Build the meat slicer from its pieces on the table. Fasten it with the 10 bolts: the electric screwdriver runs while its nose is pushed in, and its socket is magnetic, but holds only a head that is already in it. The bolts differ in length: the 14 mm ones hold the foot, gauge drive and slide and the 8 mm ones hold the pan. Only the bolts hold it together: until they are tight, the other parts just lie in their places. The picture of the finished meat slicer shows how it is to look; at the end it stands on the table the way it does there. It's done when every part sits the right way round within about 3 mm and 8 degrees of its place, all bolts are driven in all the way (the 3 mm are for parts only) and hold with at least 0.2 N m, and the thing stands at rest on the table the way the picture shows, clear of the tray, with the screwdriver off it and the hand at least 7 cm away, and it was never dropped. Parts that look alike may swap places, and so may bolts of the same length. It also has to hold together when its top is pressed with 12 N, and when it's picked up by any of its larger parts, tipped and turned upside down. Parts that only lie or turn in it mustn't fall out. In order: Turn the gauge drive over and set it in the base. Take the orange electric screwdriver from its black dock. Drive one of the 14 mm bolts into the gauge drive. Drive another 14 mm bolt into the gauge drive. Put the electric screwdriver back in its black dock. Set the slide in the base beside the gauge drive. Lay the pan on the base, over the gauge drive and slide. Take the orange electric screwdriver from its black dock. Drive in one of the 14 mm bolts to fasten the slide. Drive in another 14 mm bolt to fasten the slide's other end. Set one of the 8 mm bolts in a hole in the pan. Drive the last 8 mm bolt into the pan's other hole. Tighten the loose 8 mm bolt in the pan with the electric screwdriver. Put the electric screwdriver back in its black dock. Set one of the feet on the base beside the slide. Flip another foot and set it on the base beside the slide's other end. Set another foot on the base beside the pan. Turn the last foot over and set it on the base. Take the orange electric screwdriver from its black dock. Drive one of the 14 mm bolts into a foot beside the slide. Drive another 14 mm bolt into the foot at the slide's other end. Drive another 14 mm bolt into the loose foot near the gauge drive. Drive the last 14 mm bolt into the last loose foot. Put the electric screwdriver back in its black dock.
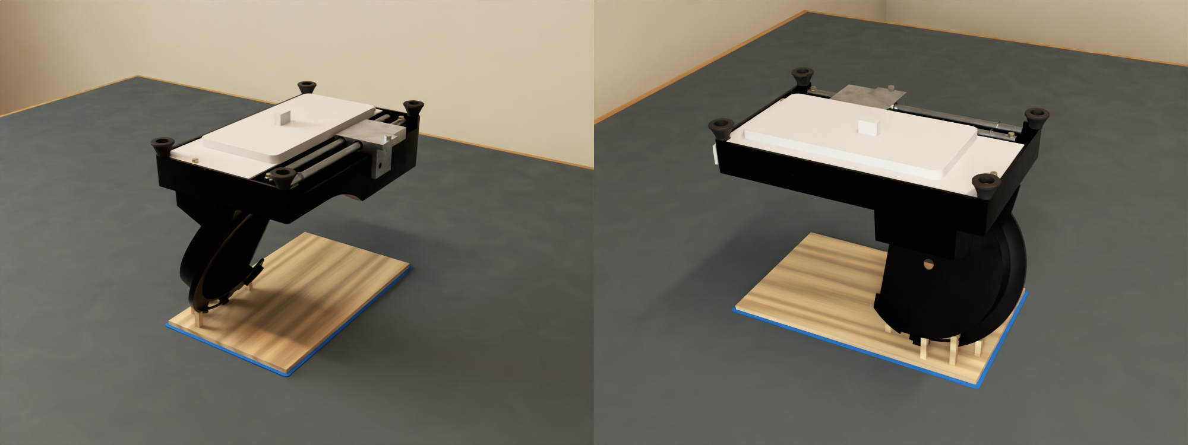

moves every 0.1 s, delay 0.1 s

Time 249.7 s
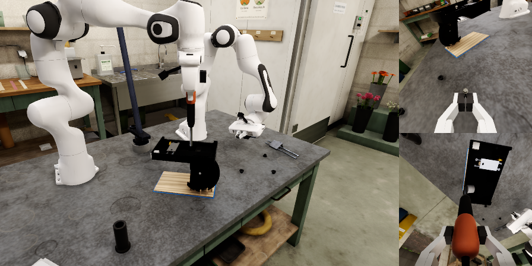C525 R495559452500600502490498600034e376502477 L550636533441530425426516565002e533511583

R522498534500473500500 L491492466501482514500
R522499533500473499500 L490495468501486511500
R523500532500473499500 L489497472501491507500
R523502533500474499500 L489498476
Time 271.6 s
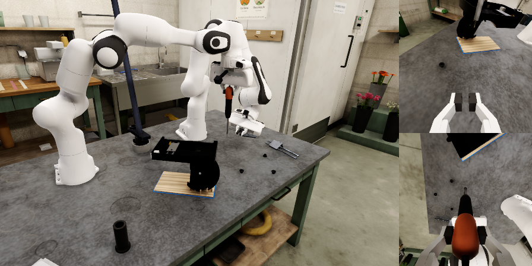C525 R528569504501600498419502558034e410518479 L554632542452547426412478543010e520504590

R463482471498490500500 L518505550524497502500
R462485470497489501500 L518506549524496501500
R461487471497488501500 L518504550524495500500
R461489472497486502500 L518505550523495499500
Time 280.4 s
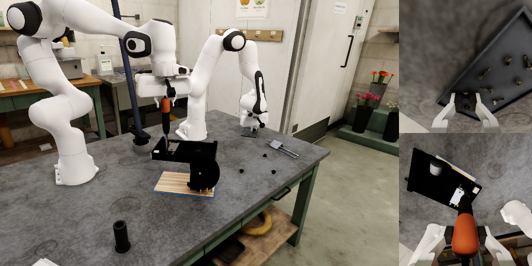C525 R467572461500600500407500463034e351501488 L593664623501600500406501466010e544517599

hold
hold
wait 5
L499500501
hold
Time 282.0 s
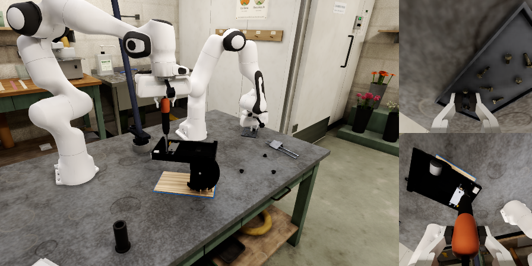C525 R467572461500600500407500463034e351501488 L593664624501600500406501466008e544517599

R500501501
R500503500
R500504500
R500504500
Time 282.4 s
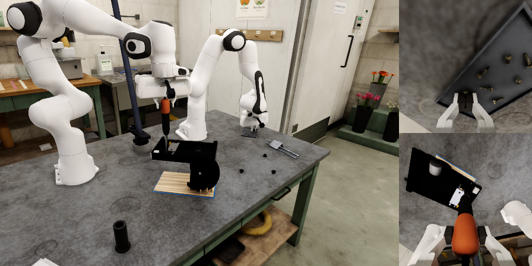C525 R467573461500600499407500463034e351501488 L593664624501600500406501466001e544517599

R500504500
R500506500
R500506499
R500505500
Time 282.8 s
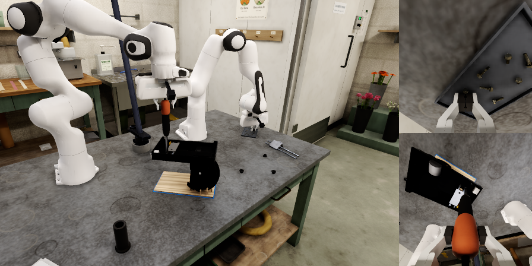C525 R467574461500600500407500463034e352501488 L593664624501600500406501466002e544517599

hold
hold
hold
hold
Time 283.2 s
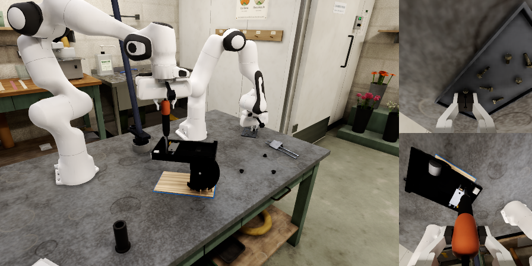C525 R467574462500600499407500463034e352501488 L593664624501600500406501466002e544517599

R500504500
hold
R500505501
hold
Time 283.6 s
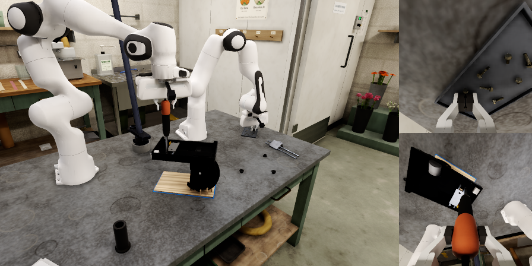C525 R467574462500600499407499463034e352501488 L593664624501600500406501466002e544517599

hold
hold
hold
hold
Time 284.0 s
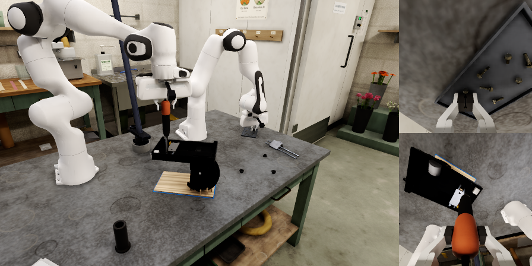C525 R467574462500600499407499463034e352501488 L593664624501600500406501466002e544517599

R500504499
hold
R500504500
hold
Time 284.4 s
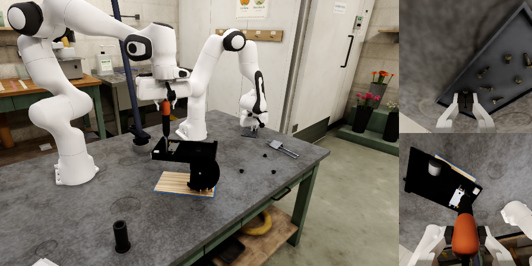C525 R467575461499600500407499463034e352501488 L593664624501600500406501466002e544517599

R499504501
hold
R499505500
hold
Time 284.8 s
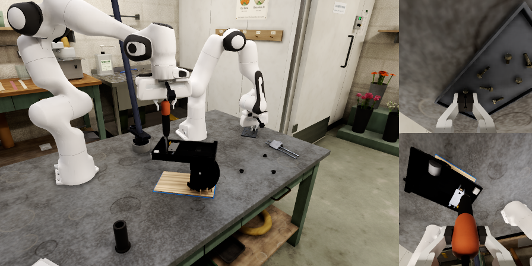C525 R467575462500600499407499463034e352501488 L593664624501600500406501466002e544517599

hold
hold
hold
hold
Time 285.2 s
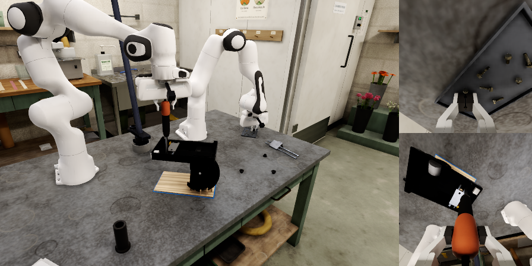C525 R467575462500600499407500463034e352501488 L593664624501600500406501466002e544517599

R500504500
hold
hold
hold
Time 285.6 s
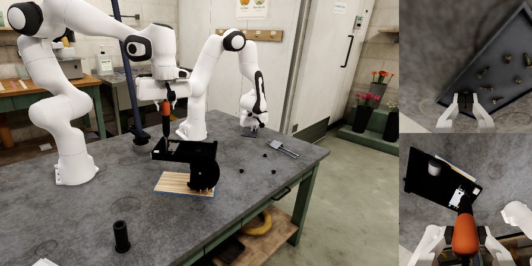C525 R467575462500600499407499463034e352501488 L593664624501600500406501466002e544517599

hold
hold
hold
R500504500
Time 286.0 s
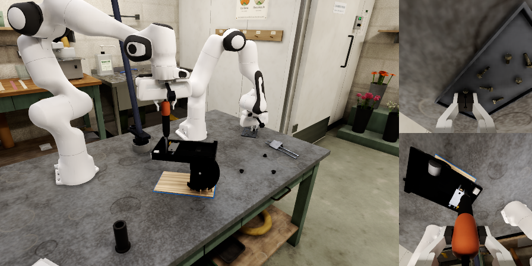C525 R467575462500600499407499463034e352501488 L593664624501600500406501466002e544517599

hold
hold
R499504500
hold
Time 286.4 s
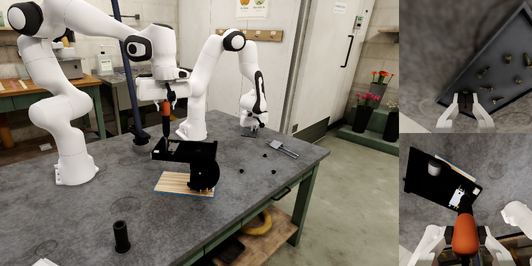C525 R467575462500600499407499463034e352501488 L593664624501600500406501466002e544517599

R499505499
hold
R499505500
hold
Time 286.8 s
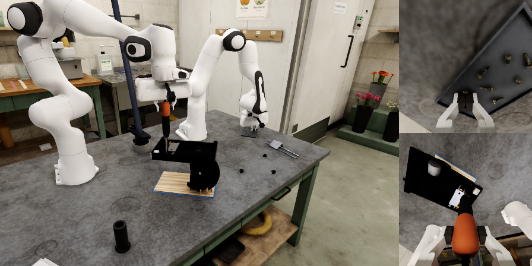C525 R467575461500600500407500463034e352501488 L593664624501600500406501466002e544517599

hold
hold
R500505500
hold
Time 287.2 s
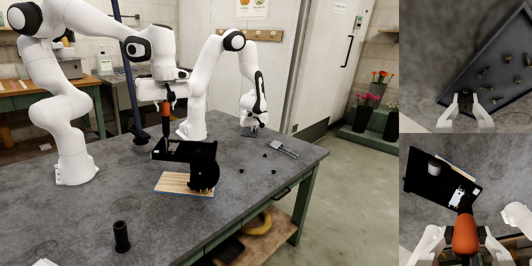C525 R467576462500600499407500463034e352501488 L593664624501600500406501466002e544517599

R500504500
R500502500
R500500500
R500500500
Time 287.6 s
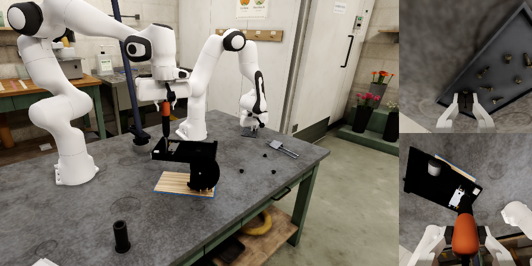C525 R467575462500600499407499463034e352501488 L593664624501600500406501466002e544517599

R499500500
hold
hold
hold
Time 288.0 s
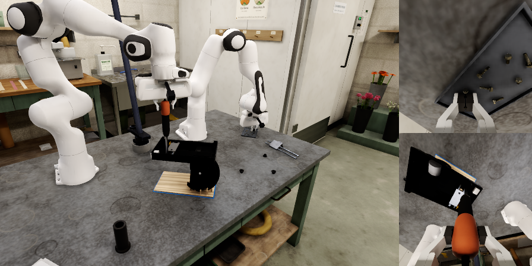C525 R467575462500600499407500463034e351501488 L593664624501600500406501466002e544517599

R500501500
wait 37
R500500500 L500499500
R500498501 L500496500
R500493501 L500492498
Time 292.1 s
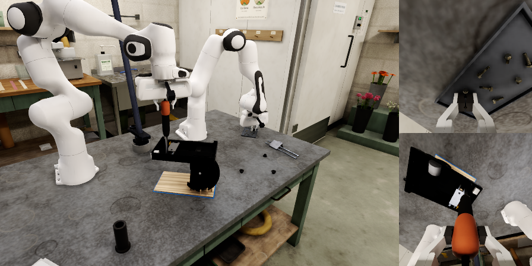C525 R467575462500600499407500463034e351501488 L592663624501600500406501466002e544516599

R501483501 L500486496499501500500
R503473503 L498480491496502500500
R508468507501500500500 L494475483492504500500
R515467512 L490475473488505501500
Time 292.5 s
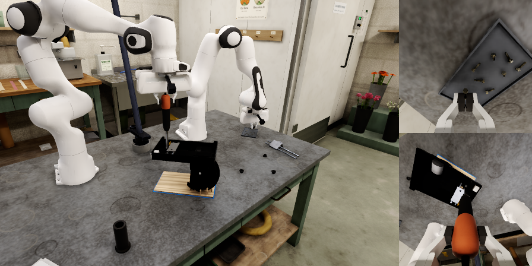C525 R468565463500600500407500463034e351501488 L591655620501600494405499469002e535511599

R525468518502499499500 L487476462485507501500
R533470524503499499500 L484478455482508501500
R536473526 L483480453481509501500
R538478527502499500500 L483483454480509501500
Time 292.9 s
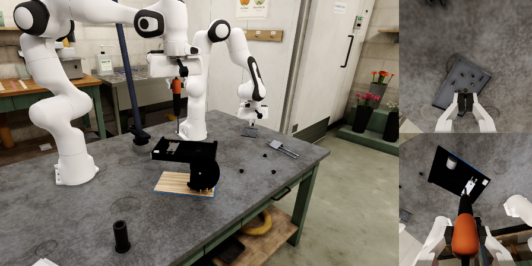C525 R481553471500600502407501463034e362500485 L584646603497596472402492481002e520504599

R540483530502499500500 L481484455480509501500
R541488532502500500500 L480484455480509501500
R540493533 L481486452480510502500
R539500532501500499500 L482488449480510502500
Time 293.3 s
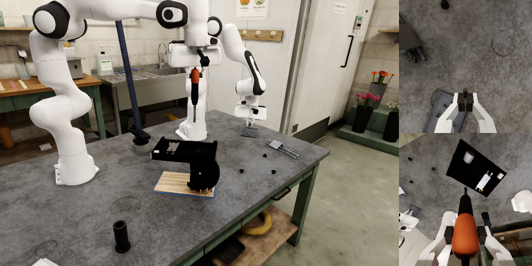C525 R498547484500600504407501463034e379502480 L575640584489585448401486498002e512502599

R541507531 L482489450479509501500
R542513532 L481489451479509501500
R539517530500500500500 L480490450479510501500
R536519529499501500500 L480491448479510501500
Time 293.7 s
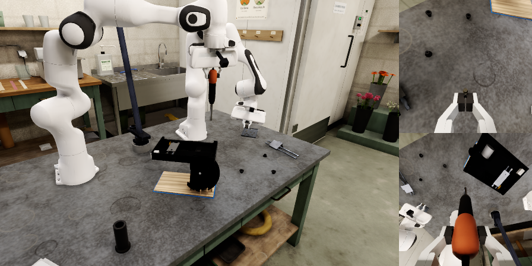C525 R516552496500600505407501463034e398510478 L566635563479566428402486516002e512502597

R535521527 L481493448479509501500
R534526525499500500500 L481495450479509502500
R531530522498500499500 L481497452479510502500
R528532521498500499500 L480499452479510501500
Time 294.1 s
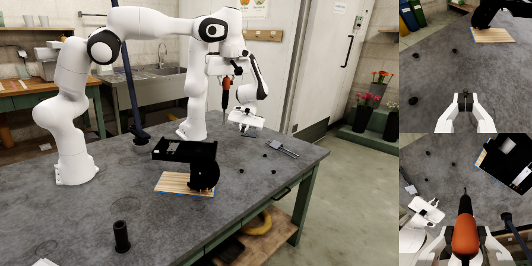C525 R531563506499600502407500464034e415522480 L557633543466543416406490533002e520504592

R526532520498500499500 L480503452480509501500
R522530517 L479506454482508501500
R515522513 L482505459485506501500
R508511508499500499500 L485503465490504501500
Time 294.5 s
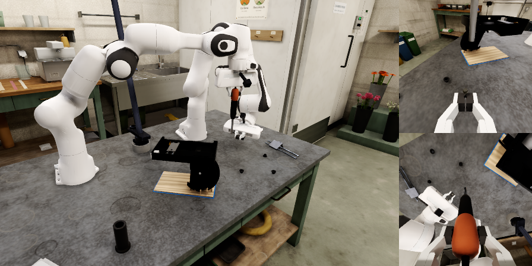C525 R540576512500600500407500464034e425533485 L548635524455520413411499546002e533511584

L488501473495502501500
R500500501 L489499479
L493499487
L496499492
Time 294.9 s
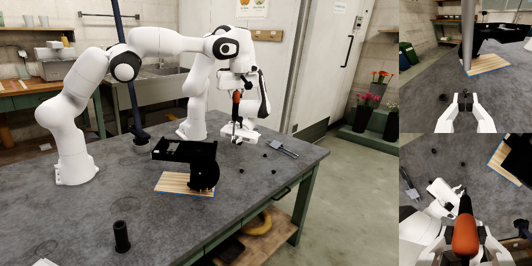C525 R541577513500600499407500464034e425534485 L543634515453516413412500548002e534513580

R500499500
hold
L500500500
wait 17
R500501501
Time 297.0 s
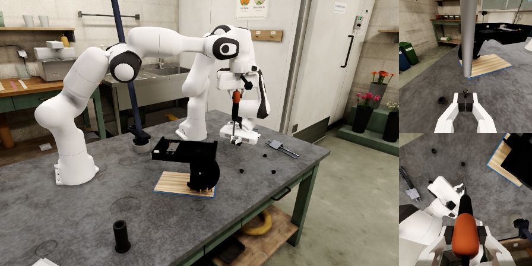C525 R541577513500600499407500464034e425534485 L542634514453516413412500548002e534513580

R501505502
R501509502
R502512501
R501510500
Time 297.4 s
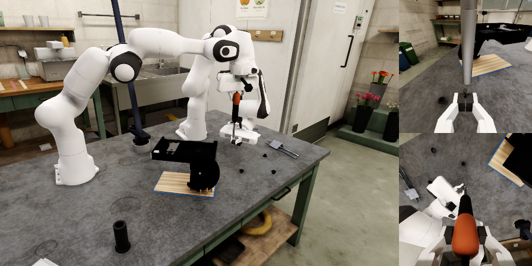C525 R542580514500600499407500464034e426535485 L542634514453516413412500548002e534513580

R501507499
R500503500
R500502500
R500501501
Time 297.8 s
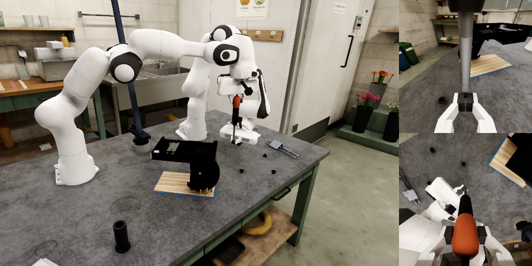C525 R542583514500600499407500464034e426535485 L542634514453516413412500548002e534513580

R501501500
R501501501
R501501501
R500501501 L500499500
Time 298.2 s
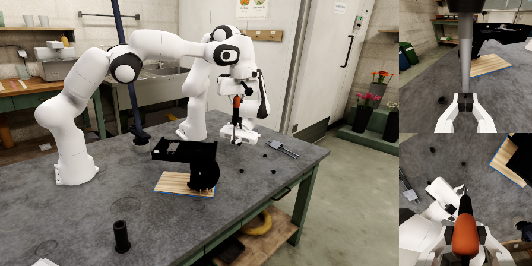C525 R542583514500600499407500464034e426536485 L542634514453516413412500548002e534513580

R499500500 L500499500499500500500
hold
R500500499
hold
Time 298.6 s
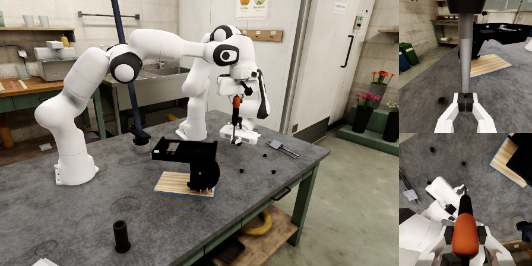C525 R542583514500600500407500464034e426535485 L542634514453515413412500548002e534513580

R501500500
hold
R500500501
hold
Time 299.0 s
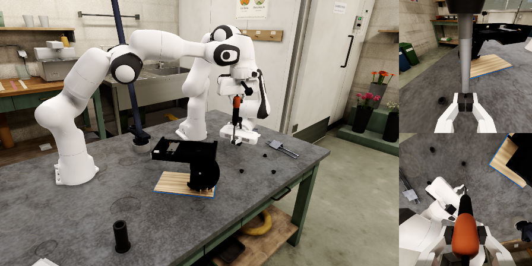C525 R542583514500600499407500464034e426535485 L542634514453515413412500548002e534513580

hold
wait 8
R500500500500503500500
R500500500500509500500
R500500500500512500500
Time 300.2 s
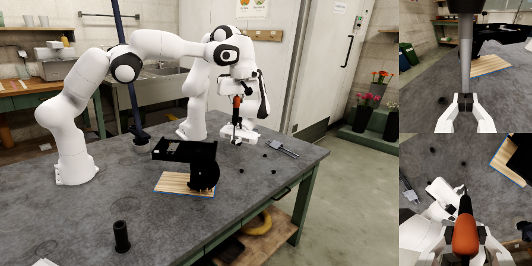C525 R542583514500600499406500467034e426535485 L542634514453515413412500548002e534513580

R500500500500513500500
R500500500500513500500
R499500500500513500500
R499500500500513500500
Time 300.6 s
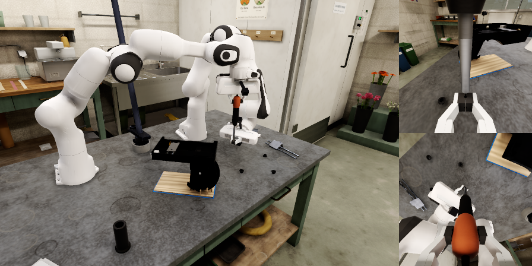C525 R542583514500600499401500486034e426535486 L542634514453515413412500548001e534513580

R500500500500514500500
R501501501500514500500
R500500501500513500500
R500500501500513500500
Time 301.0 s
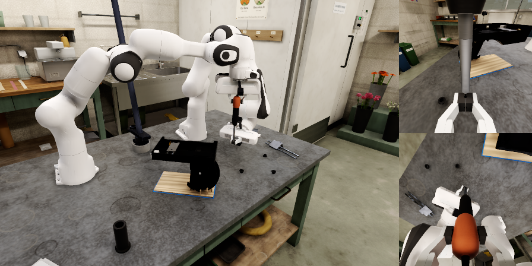C525 R542583514500600499400500507034e426535487 L542634514453515413412500548001e534513580

R500500500500513500500
R501500500500513500500
R500500500500513500500
R500500500500513500500
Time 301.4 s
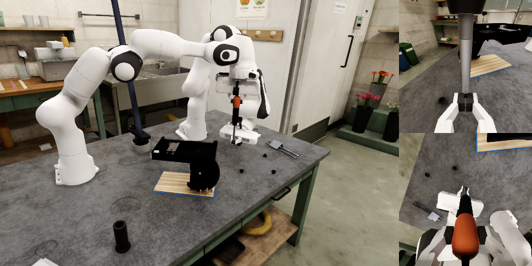C525 R542583514500600499404500527034e426535487 L542634514453515413412500548002e534513580

R500500500500513500500
R500500500500513500500
R500501500500514500500
R500501500500514500500
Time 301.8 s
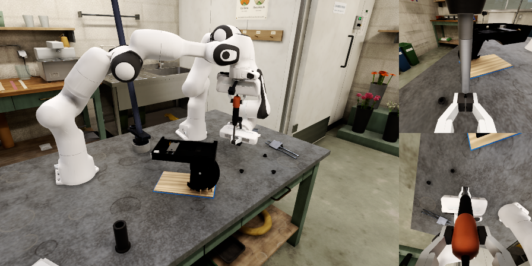C525 R542583515500600499411500546034e426535488 L542634514453515413412500548002e534513580

R500501501500513500500
R500500501500513500500
R500500501500513500500
R500500500500513500500
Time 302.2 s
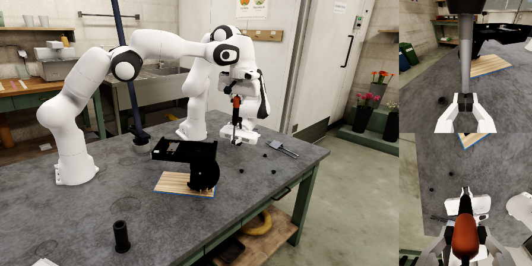C525 R543583515499600498422500563034e426536489 L542634514453515413412500548002e534513580

R500501500500513500500
hold
R500501499500498500500
R500501499500492500500
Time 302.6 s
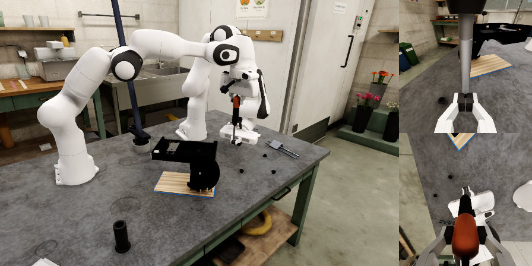C525 R543583515499600498431501573034e426536489 L542634514453515413412500548002e534513580

R500500499500492500500
R500500499500495500500
hold
R500499500
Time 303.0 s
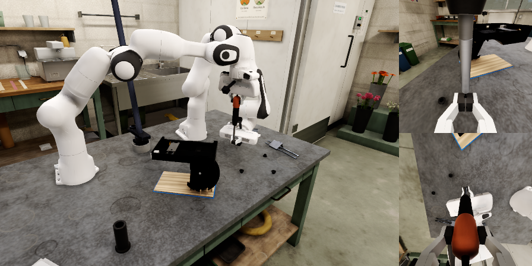C525 R543583515499600499425500566034e426535488 L542634514453515413412500548002e534513580

hold
R500498500
hold
hold
hold
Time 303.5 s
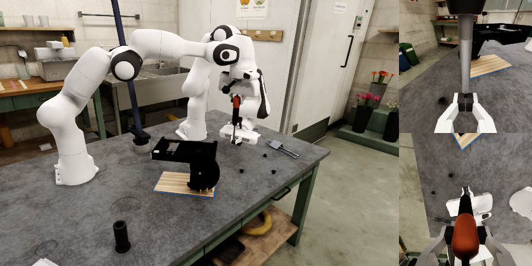C525 R543583515499600499425500566034e426535488 L542634514453515413412500548002e534513580

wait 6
R500497500
R501494499
R501491500
R500490500
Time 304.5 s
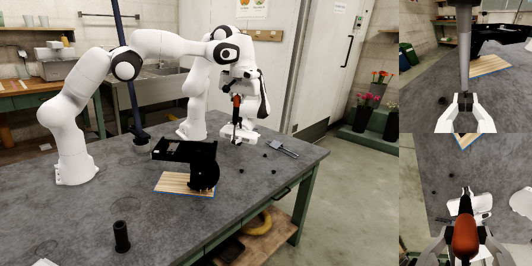C525 R543581514499600499425501566034e426536488 L542634514453515413412500548002e534513580

R500492501
R500495500
R500498500
hold
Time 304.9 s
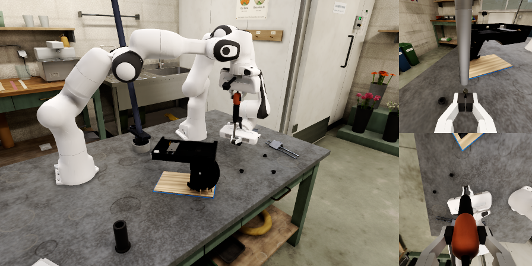C525 R543579514499600499425501566034e426536489 L542634514453515413412500548002e534513580

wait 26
R500500500
R500502500
R499505501
R499506501
R499506501
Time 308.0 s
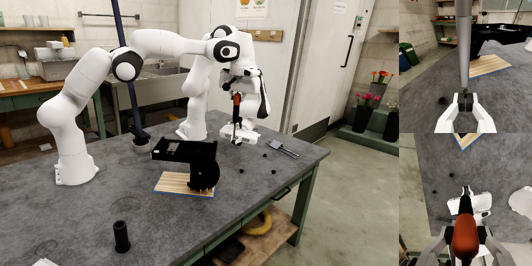C525 R543581515499600499425501566034e426536489 L542634514453515413412500548002e534513580

R499504500
R499503500
R500502501
hold
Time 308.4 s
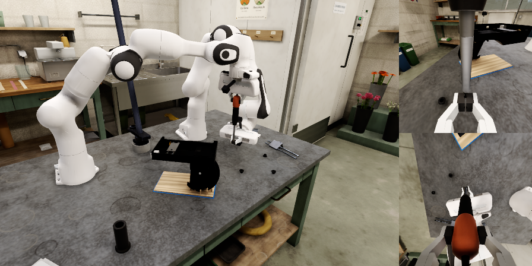C525 R542583515500600499425501566034e426535488 L542634514453515413412500548002e534513580

R501501500
hold
R500500500
hold
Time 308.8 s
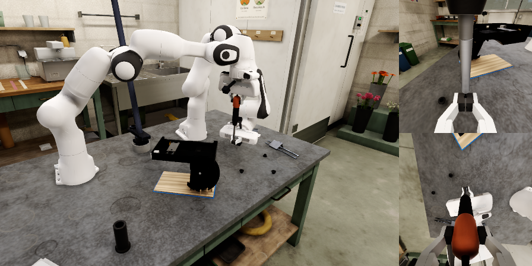C525 R543583515499600498425500566034e426536488 L542634514453515413412500548002e534513580

R499499501
hold
R499500499
R500500499
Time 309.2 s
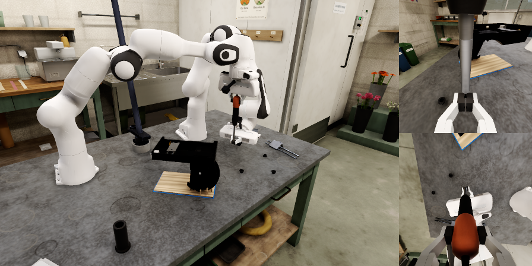C525 R542583515500600498425501566034e425535488 L542634514453515413412500548002e534513580

R501500499
hold
hold
R499500500
